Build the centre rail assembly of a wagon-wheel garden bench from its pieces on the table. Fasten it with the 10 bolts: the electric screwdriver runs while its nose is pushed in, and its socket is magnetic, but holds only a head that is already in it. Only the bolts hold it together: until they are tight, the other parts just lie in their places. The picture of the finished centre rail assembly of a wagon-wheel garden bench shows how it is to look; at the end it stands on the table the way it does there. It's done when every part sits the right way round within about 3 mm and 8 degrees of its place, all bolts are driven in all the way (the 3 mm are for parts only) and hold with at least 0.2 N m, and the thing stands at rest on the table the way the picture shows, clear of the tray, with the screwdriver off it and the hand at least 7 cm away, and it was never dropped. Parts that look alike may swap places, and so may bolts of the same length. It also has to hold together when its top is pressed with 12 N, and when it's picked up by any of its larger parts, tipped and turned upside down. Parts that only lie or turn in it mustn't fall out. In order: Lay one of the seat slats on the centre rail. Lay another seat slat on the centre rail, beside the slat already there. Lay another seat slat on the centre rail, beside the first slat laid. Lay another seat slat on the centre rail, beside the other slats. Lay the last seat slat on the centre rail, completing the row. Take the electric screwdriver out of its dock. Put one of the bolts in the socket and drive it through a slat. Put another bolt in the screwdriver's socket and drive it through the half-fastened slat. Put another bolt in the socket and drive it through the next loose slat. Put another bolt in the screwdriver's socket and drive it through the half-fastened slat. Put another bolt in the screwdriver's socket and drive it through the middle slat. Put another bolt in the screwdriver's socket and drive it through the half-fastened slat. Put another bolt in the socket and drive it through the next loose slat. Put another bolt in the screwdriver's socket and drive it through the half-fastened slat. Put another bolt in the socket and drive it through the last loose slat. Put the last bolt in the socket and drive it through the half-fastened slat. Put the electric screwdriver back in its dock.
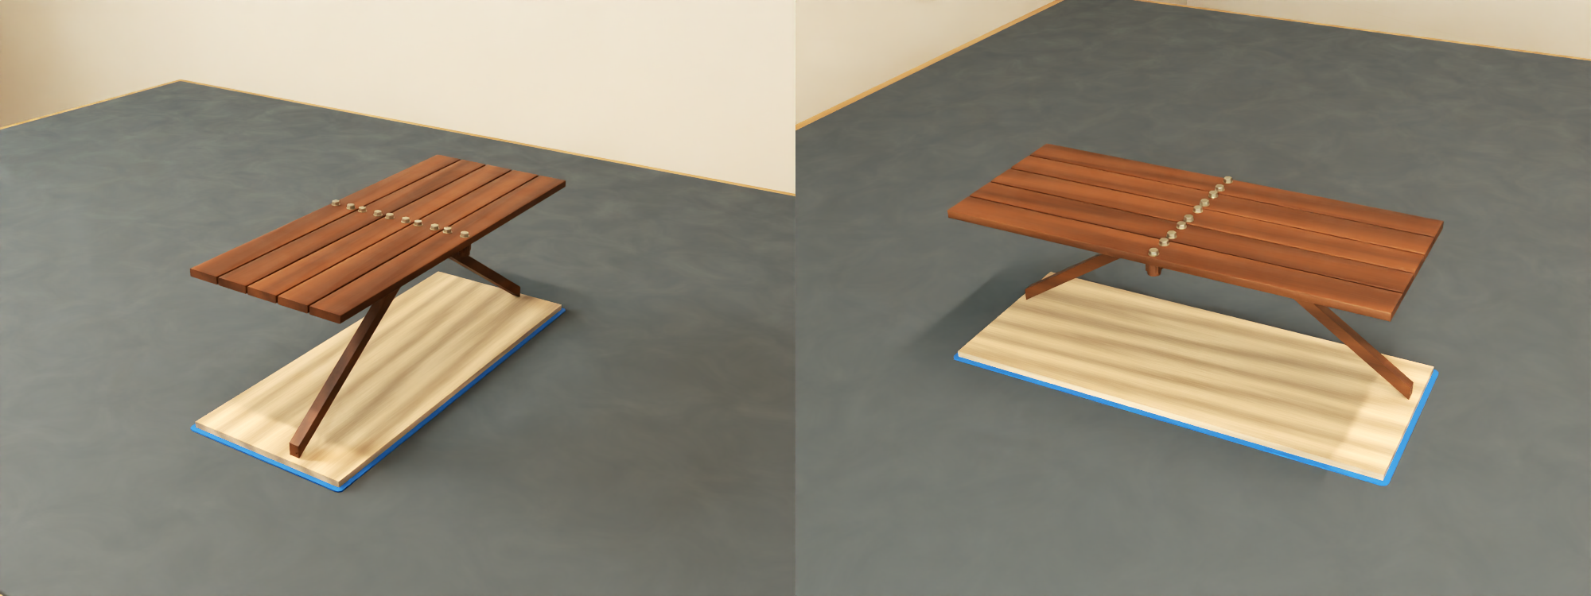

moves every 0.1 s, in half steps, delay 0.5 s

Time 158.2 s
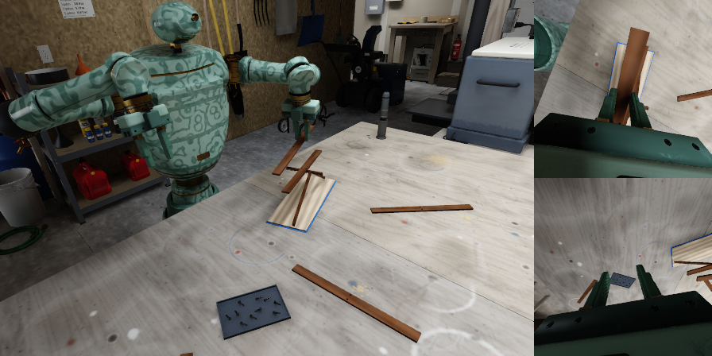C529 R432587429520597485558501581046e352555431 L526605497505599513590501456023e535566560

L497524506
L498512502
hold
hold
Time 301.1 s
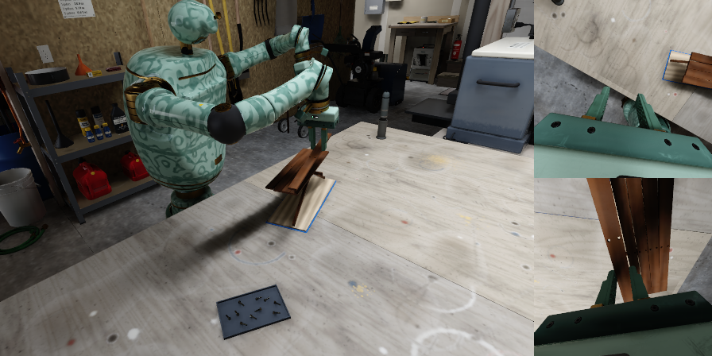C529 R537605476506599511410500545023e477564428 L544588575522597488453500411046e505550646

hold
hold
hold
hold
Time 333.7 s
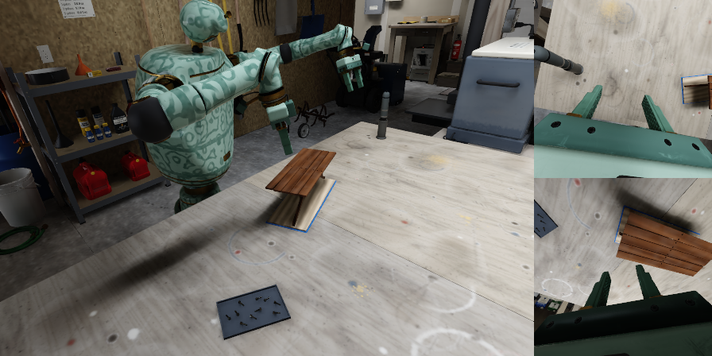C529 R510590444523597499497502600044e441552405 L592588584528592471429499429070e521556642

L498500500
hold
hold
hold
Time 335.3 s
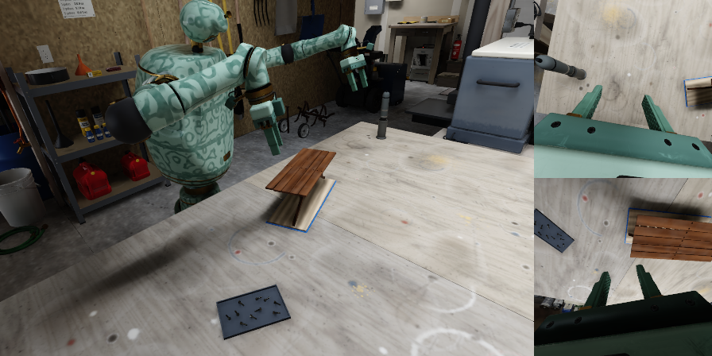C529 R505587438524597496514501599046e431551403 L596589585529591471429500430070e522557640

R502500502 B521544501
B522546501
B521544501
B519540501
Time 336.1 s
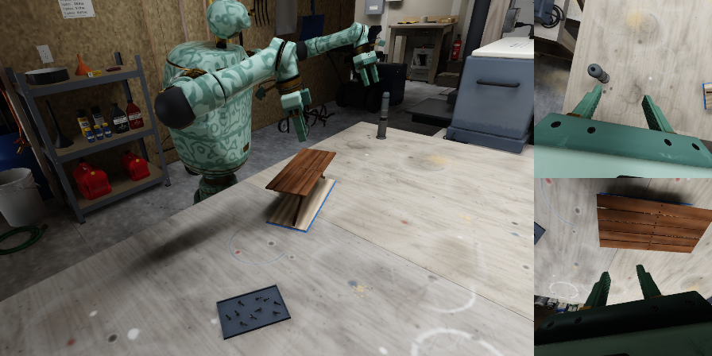C529 R525587459524597496513501599046e450551422 L615589606529591471429500430070e540557659

hold
hold
hold
hold
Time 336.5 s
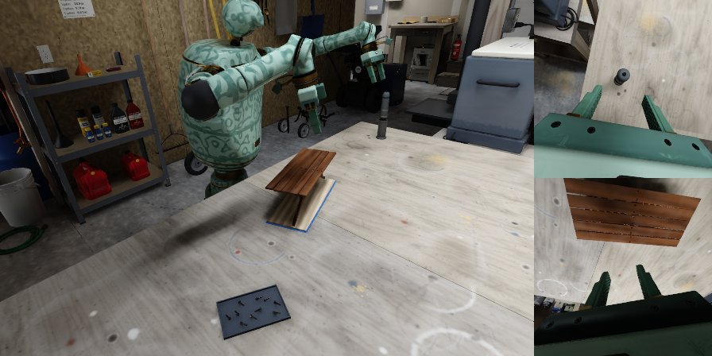C529 R536587469524597496513501599046e461551434 L625589617529591470429500429070e550557671

hold
hold
hold
hold
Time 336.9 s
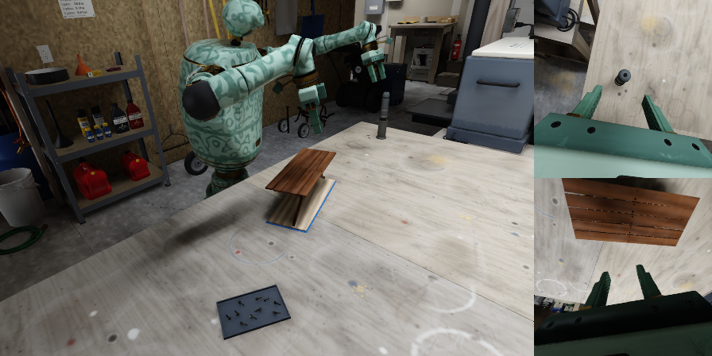C529 R536587469524597496513501599046e462551435 L625588617529591471429500430070e552557672

hold
hold
hold
hold
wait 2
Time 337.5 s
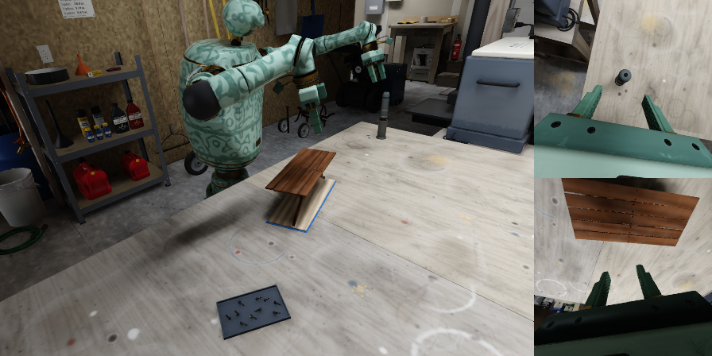C529 R536587469524597496513501599046e462551435 L625588617529591471429500430070e552557672

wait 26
L500504500
L500510498
L500512498500502500500
L500506498
hold
hold
hold
hold
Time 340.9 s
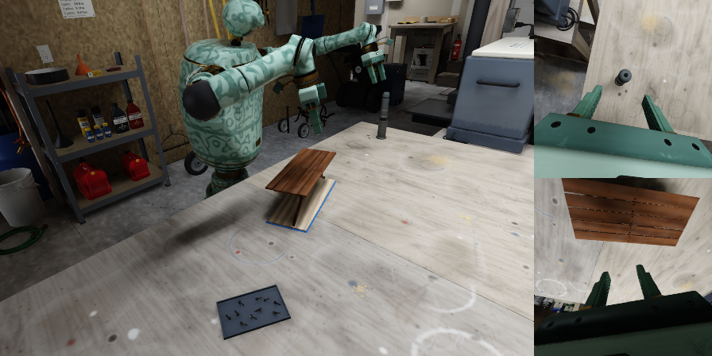C529 R536587469524597496513501599046e462551435 L625590616529591471429500430070e552557672

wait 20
L500506498500500500503
L505516495
L510532490500500500489
L513546482
L516552479500500500485
L518548481
L515544483500500500497
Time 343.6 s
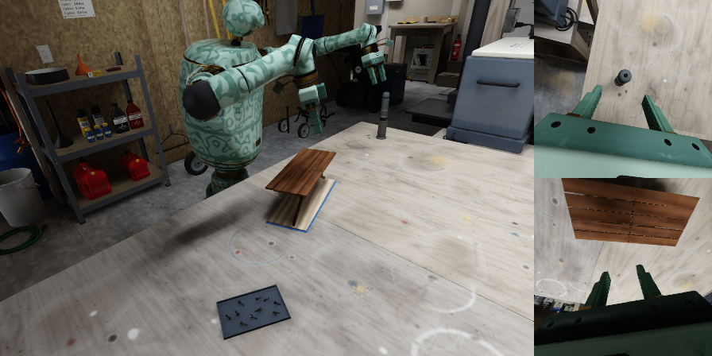C529 R536587469524597496513501599046e462551435 L626591616529591470428500430073e552558672

L513542484
L513542486500500498496
L510544488
L508538487498500500497
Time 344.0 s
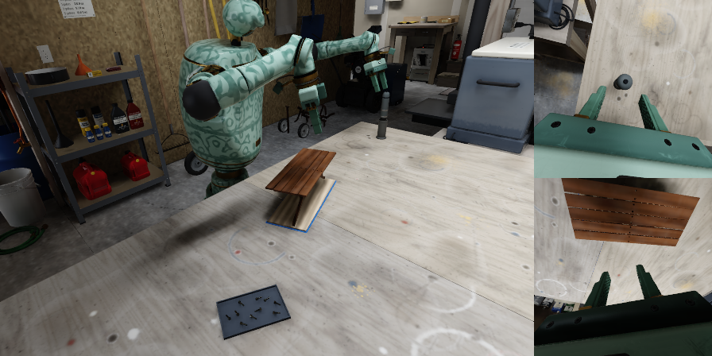C529 R536587469524597496513501599046e462551435 L629600613529591471428500430058e554561669

L508532489
L505522493
hold
hold
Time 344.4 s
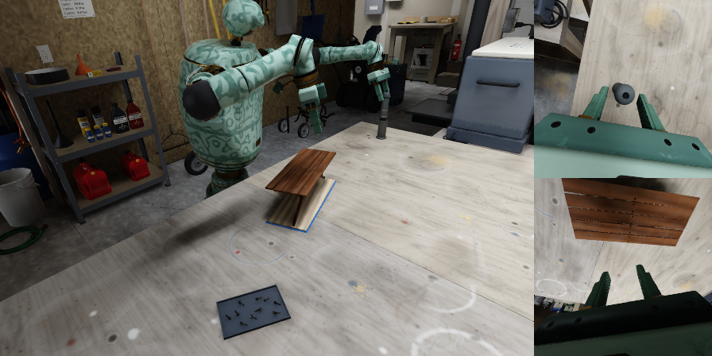C529 R536587469524597496513501599046e462551435 L632610609528591471428500430051e556566665

hold
hold
hold
hold
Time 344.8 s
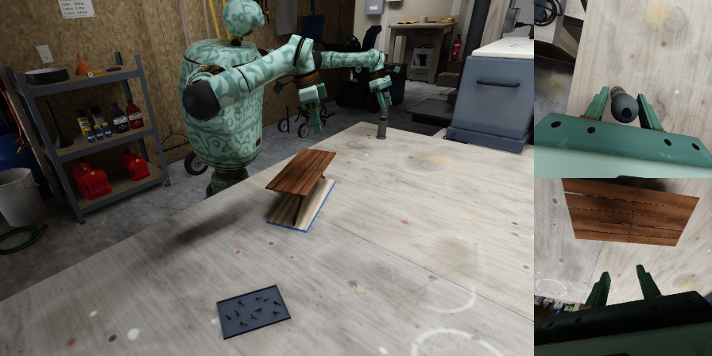C529 R536587469524597496513501599046e462551435 L634617607528591470428499430048e557569662

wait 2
L500498500500500500460
L500498500500500500460
L498498500500500500460
hold
L496500497500500500500
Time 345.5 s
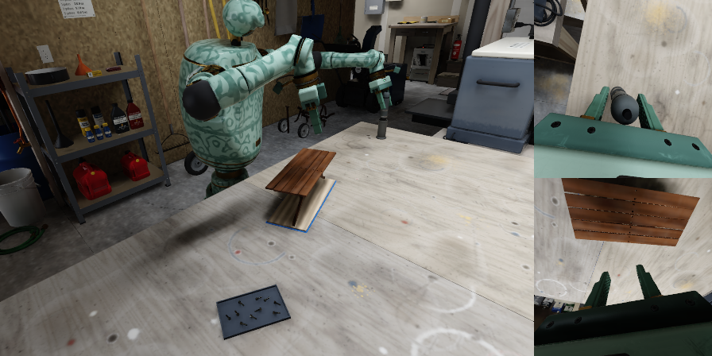C529 R536587469524597496513501599046e462551435 L634617607529591470428499430048e557569662

hold
hold
L498500500
hold
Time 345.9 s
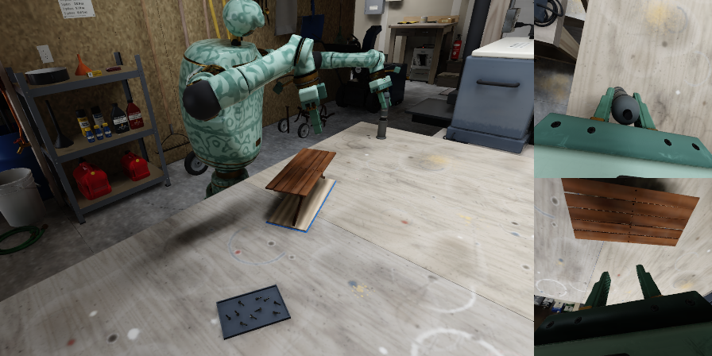C529 R536587469524597496513501599046e462551435 L634617607529591470428500430031e557569662

hold
hold
hold
hold
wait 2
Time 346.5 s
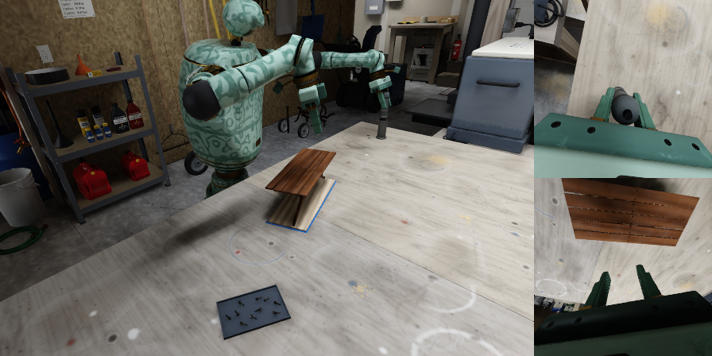C529 R536587469524597496513501599046e462551435 L634617607529591471428500430031e557569662

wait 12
L498498498
R501504496 L498486500
R502510490 L498470502
R504520480502502502500 L500446502
R507528475504504503500 L500428502
R512538468503506505500 L500420500
R515544462503506505500 L498422500
R516548458503504505500 L500420500e503458492
R516550456501506504500 L501416496
R516550458501506506500 L492418478
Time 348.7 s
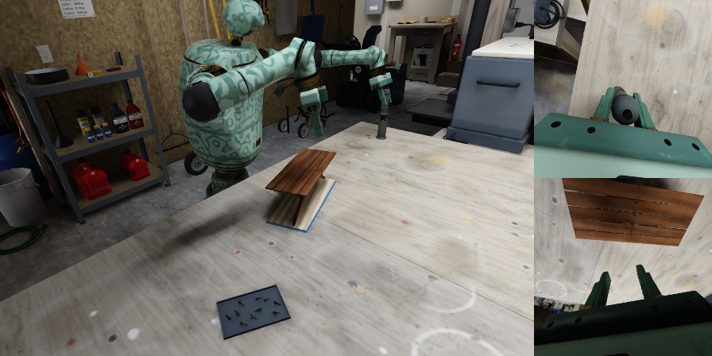C529 R536589467524597497514500599046e461553435 L634612607528591470428500430031e557567662

R518552459501506506540 L478428455500502500500
R518554459501506506540 L465446437500506500500
R515554460501506506540 L457464423498508500500
R515552460501506508531 L453476414498508500500
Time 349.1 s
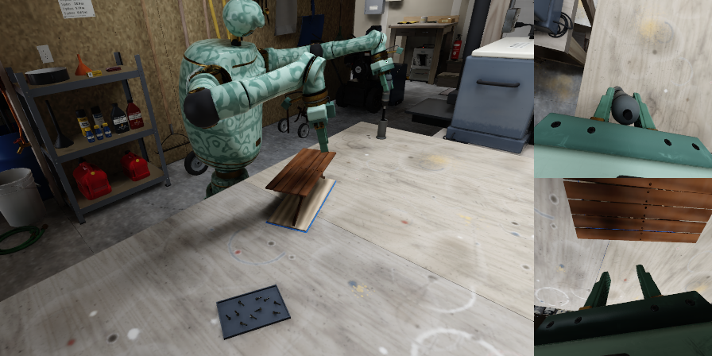C529 R540599460520598499517498598046e462556434 L634595607529591470428500430031e558559661

R518552459501506508500 L452480408498508502500
R516552458501506508500 L454480406500508502500
R513550462500506510500 L456476407500508500500
R510542467500506510500 L456474408500508500500
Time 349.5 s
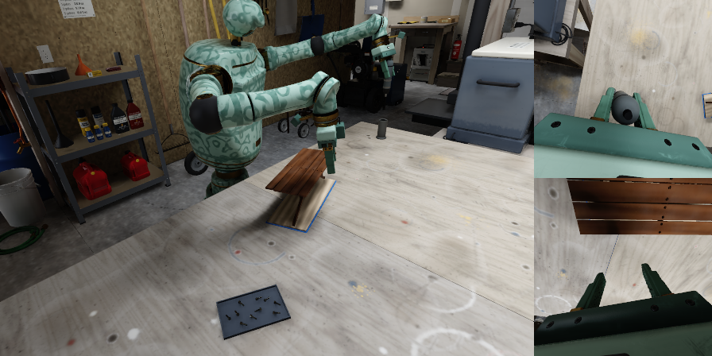C529 R544610450514599499522498598079e465560435 L630581599528591470427500432031e560552657

R509536471499504508500 L457474411498508500500
R508528479499504504500 L455476410498506500500
R506520487500502502500 L454476408500506500500
R503508492500502502500 L452474408500508498500e500470435
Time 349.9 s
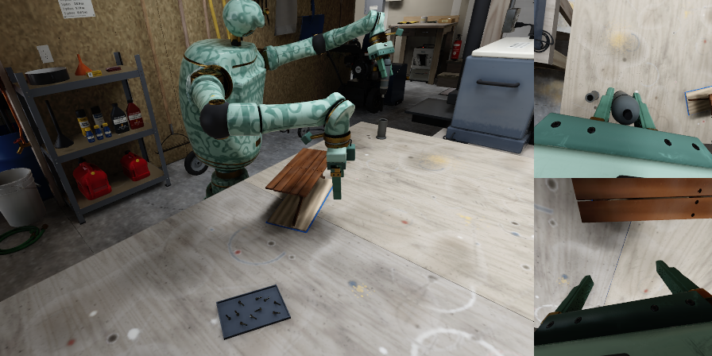C529 R547622442507600500526498596110e470564436 L621577580526591468423499436031e562549650

L450474409500508498500
L452474416500506498500
L455472423500506500500
R498498500 L465478439500506500500
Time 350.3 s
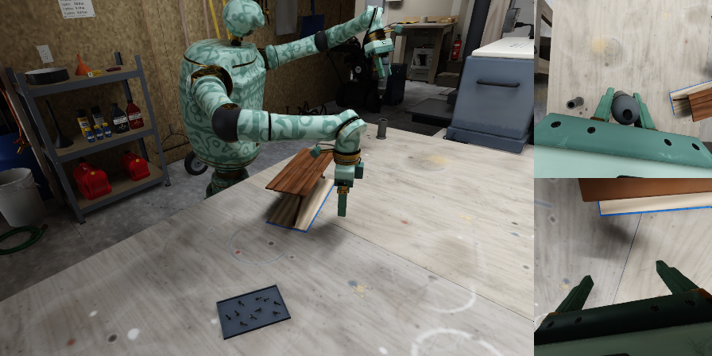C529 R549630435501600500530500595110e476568438 L612572560524591466420498440031e564545638

L478484455
L488490477
hold
L498496502
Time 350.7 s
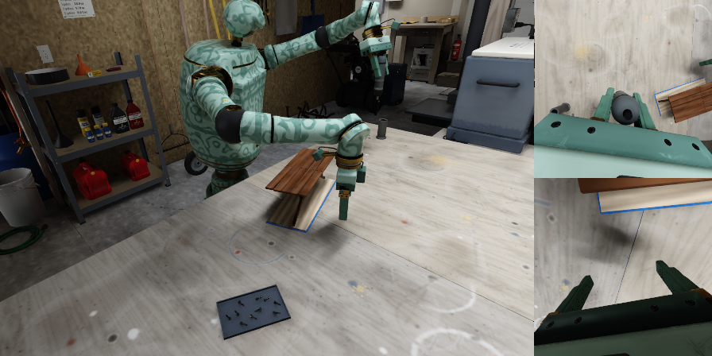C529 R550632434500600500531500595110e478568438 L602567541523591466417500444031e563539623

hold
hold
hold
hold
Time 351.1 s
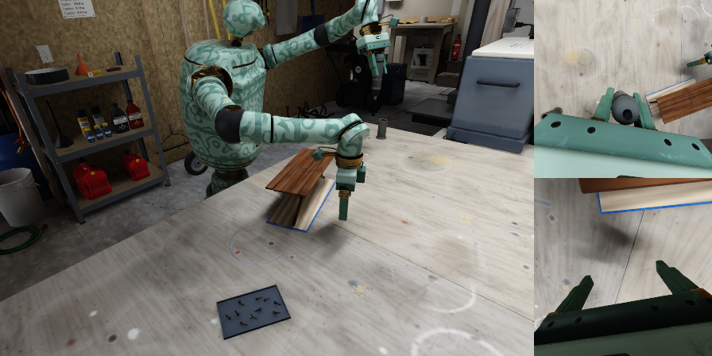C529 R550632434500600500531500595110e478568438 L596564531522591465416500446031e561537614

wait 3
B499498500
B496493500
B493487500
B490482500
B488477500
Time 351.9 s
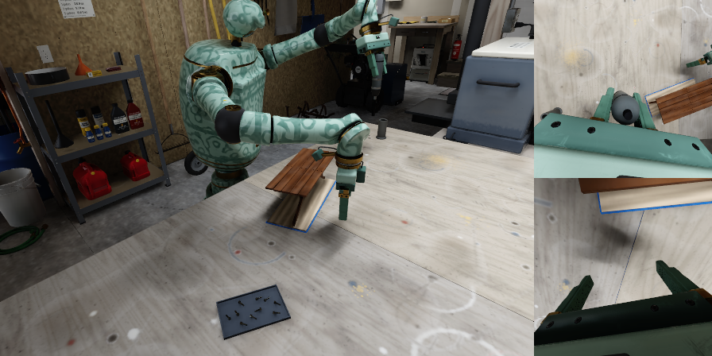C529 R550632434500600500531500595110e478568438 L596564531522591465416500446031e561537614

B485472500
B482467499
B480463499
B479460500
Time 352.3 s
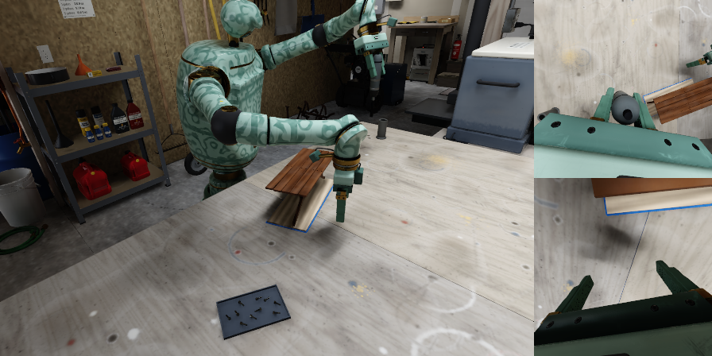C529 R547632431500600500531500595110e475568436 L593564528522591465416500446031e559537612

B478458500
B476456499
B475454499
B475453500
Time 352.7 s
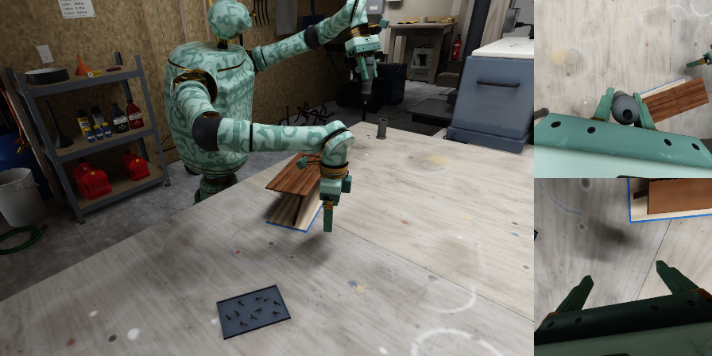C529 R536632421500600500531500595110e466568427 L583564518522591465416500446031e549537603

B476454500
B476455499
B477457499
B478459500
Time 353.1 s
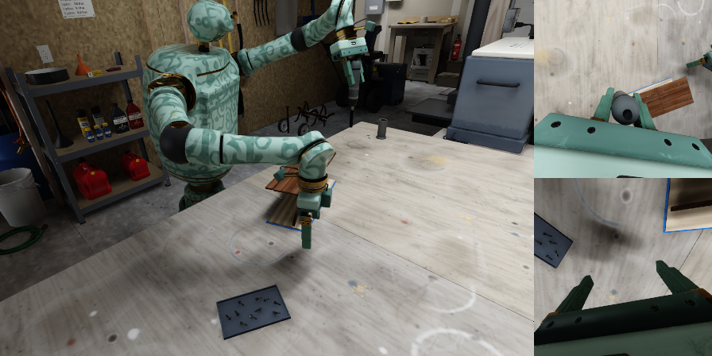C529 R521632407500600500531500595110e451568413 L568564503522591465416500446031e535537589

B479461500
B481465499
B484470499
B486474500
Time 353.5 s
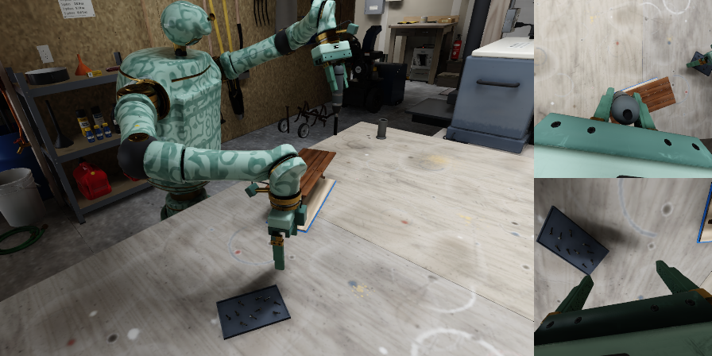C529 R505632391500600500531500595110e435568398 L552564487522591465416500446031e519537573

B488479500
B491484500
B495490500
B498495500
